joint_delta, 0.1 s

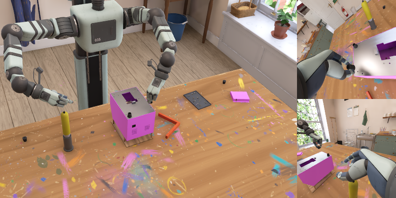R joints 134 62 17 77 -24 -52 -17, 545 -336 288, -11 81 -58, 97 22 13, 23, tips 12 15 105, 13 64 105, 5 37 62, -8 34 55. L joints 119 -3 11 51 -26 -44 -26, 646 23 246, -7 1 -100, -57 82 5, 5, tips 13 -27 105, 13 -52 105, 5 -37 56, -9 -35 49. Torso joints 706. Base. Camera 1664 -603 1218, -67 40 -63, 47 88 7

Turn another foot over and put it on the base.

R476482511419517429530499t500501500m500500500r500500499 L485503486508472541451495t501494498i501506498m500500500r500500500 B500500500
